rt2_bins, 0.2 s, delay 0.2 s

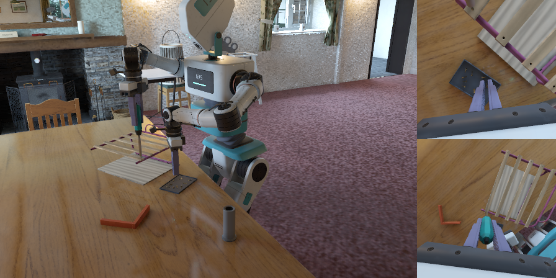R 488 47 1042, 0 0 -100, -87 -50 0, 28. L 358 104 805, 0 0 -100, -38 -92 0, 10. Base. Camera 1086 1335 1477, -56 -76 -35, -80 60 -2

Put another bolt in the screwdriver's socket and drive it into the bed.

0 128 127 124 128 128 128 255 128 128 128 128 128 128 236 128 128 128
